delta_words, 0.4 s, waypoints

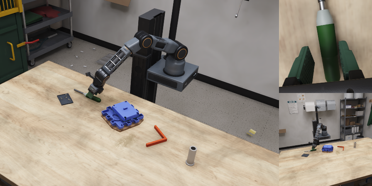R -222 1156 1703, -36 91 20, 50 1 87, 42. Base. Camera 1964, 4 55 83, 100 -8 0

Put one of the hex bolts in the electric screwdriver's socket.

R right 28 up 27 near 46 ccw 16 tipright 3 close 34
